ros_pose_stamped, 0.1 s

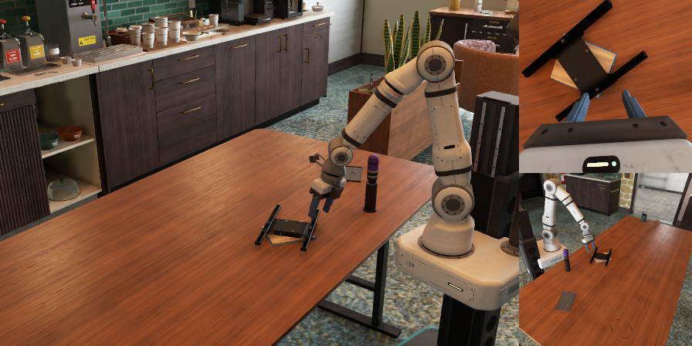R 272 -329 84, 8 -27 -96, -100 -8 -6, 61. Base. Camera 1498 866 930, -59 -71 -39, -77 64 0
pose: {position: {x: 0.2722, y: -0.3293, z: 0.0840}, orientation: {x: 0.724, y: -0.675, z: 0.122, w: 0.071}}
gripper: {position: 0.0605}
base: {forward: 0.0000, left: 0.0000, turn_left: 0.000}

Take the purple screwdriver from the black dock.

pose: {position: {x: 0.2482, y: -0.3295, z: 0.1037}, orientation: {x: 0.665, y: -0.730, z: 0.126, w: 0.097}}
gripper: {position: 0.0655}
